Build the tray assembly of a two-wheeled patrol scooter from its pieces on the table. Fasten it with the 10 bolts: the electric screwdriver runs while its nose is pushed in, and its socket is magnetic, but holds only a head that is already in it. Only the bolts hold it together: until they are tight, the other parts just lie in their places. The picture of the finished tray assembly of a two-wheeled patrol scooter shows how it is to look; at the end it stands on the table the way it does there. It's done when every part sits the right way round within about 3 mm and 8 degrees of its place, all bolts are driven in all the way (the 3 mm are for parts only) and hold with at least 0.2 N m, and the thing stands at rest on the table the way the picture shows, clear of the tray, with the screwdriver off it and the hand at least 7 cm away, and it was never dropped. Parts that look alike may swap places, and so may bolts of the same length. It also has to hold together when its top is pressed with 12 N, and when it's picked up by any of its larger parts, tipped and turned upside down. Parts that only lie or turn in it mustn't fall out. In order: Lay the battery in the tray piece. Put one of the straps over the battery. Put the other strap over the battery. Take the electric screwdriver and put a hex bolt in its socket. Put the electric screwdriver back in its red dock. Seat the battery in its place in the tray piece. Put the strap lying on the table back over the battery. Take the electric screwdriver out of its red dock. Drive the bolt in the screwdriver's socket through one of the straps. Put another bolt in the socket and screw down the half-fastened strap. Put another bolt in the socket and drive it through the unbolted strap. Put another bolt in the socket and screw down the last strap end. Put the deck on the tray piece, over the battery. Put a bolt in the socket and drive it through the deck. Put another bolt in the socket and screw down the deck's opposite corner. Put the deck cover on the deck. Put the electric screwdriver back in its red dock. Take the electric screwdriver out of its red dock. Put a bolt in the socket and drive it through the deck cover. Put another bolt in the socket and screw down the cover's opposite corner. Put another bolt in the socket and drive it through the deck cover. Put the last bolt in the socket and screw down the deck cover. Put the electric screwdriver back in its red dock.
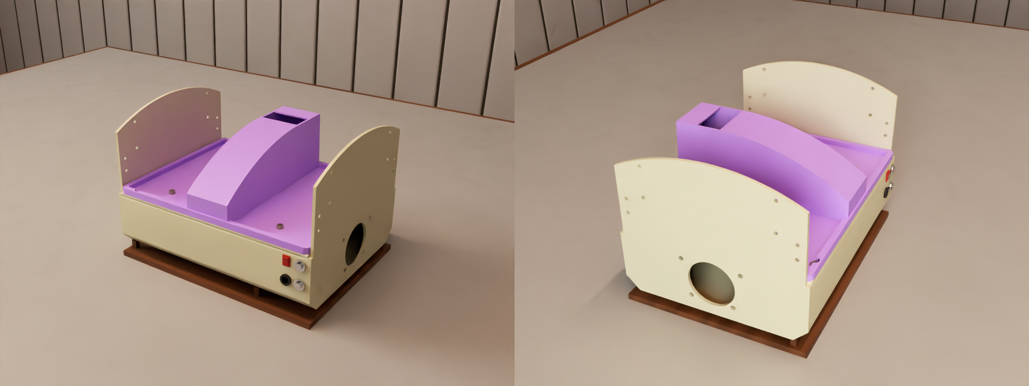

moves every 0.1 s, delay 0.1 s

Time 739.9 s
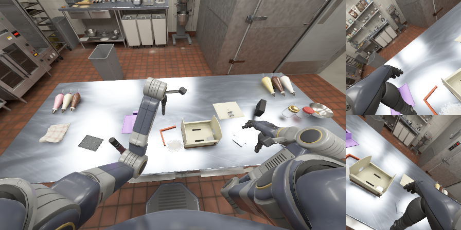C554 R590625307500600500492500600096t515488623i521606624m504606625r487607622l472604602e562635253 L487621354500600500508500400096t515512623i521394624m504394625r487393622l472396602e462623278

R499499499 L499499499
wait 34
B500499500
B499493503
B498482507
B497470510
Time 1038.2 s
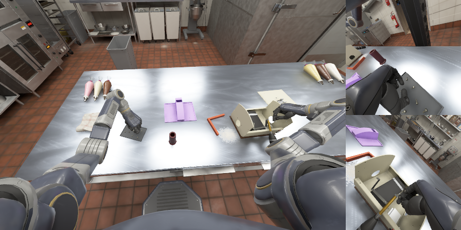C554 R647638342496600497459501591000t517557618i524549624m506543618r490543556l478542551e601606282 L439664335491598484417502556003t518466606i518440608m506456574r490460566l479461560e424613286

Ri497488494m500499501
hold
Rt505514492
Rm500498500
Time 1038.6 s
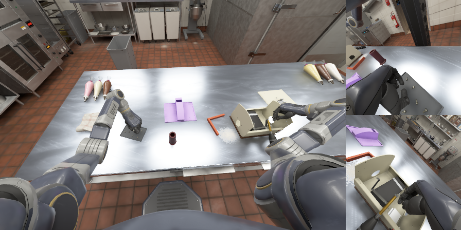C554 R647638342496600497459501591000t516557618i524548624m505542618r490543556l478542551e601606282 L439664335491598484417502556003t518466606i518440608m506456574r490460566l479461560e424613286

hold
hold
Rt502515491
hold
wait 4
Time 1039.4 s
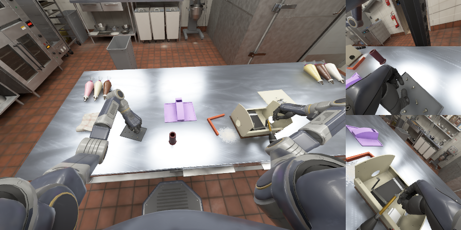C554 R647638342496600497459501591000t517557618i524548624m506542618r490543556l478542551e601606282 L439664335491598484417502556003t518466606i518440608m506456574r490460566l479461560e424613286

hold
hold
hold
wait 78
R499498499 L499497499
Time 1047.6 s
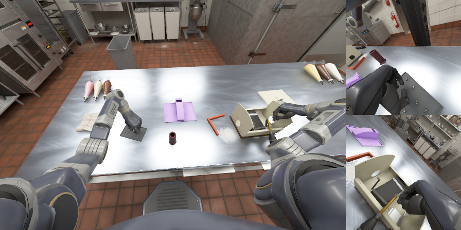C554 R647638342496600497459501591000t517557618i524548624m506542618r490543556l478542551e601606282 L439664335491598484417502556003t518466606i518440608m506456574r490460566l479461560e424613286

R499494499 L499491499e491494502
R499490499 L498484499500498500500e482490501
R499486498 L495477500500495499500e478488500
R499483498 L489472501501488498500e474489495
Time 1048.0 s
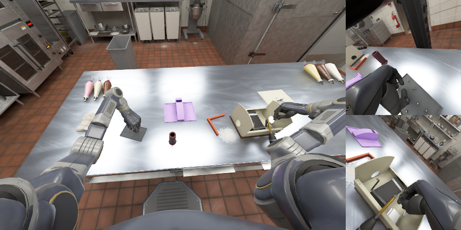C554 R647635342496600497459501591000t517557618i524548624m506542618r490543556l478542551e601605282 L439657335492598484415502553003t518466606i518440608m506456574r490460566l479461560e417610285

R500479499 L480469501502477498500e469491486
R500475499 L474469501502469497500e465493477
R500471499 L473470501502465497500e464493471
R499471499 L473472501502463497500e471499468
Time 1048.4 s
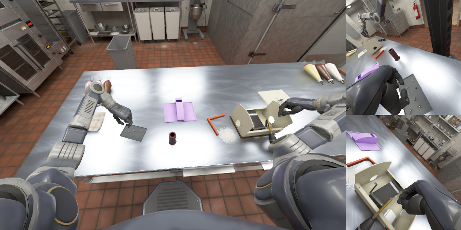C554 R647624342496600498459501591000t517557618i524548624m506542618r490543556l478542551e604601284 L429644336502599486401504512003t518466606i518440608m506456574r490460566l479461560e402607275

R499476499 L472473501503462497500
R499484499 L472473501504462498500
R499492499 L472473500504462499500e494510470
L472472500503462500500
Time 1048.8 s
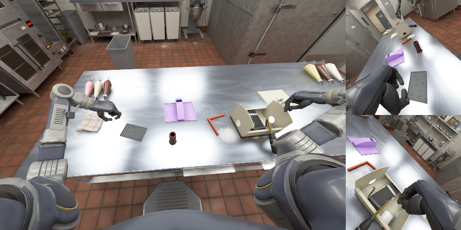C554 R647617342496600498459501591000t517557618i524548624m506542618r490543556l478542551e605598285 L417631337511599495411508455003t518466606i518440608m506456574r490460566l479461560e397611261

L471471500503463500500
L472471501504463501500
L472471502504462501500
L473471501503462501500
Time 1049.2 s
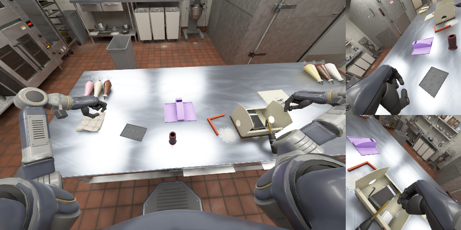C554 R647617342496600497459501591000t517557618i524548624m506542618r490543556l478542551e605598285 L405618338510599507451511414003t518466606i518440608m506456574r490460566l479461560e397614252

L475471501503463502500e496498493
L477473501503465503500
L482479501502472503500
L488486501501481502500
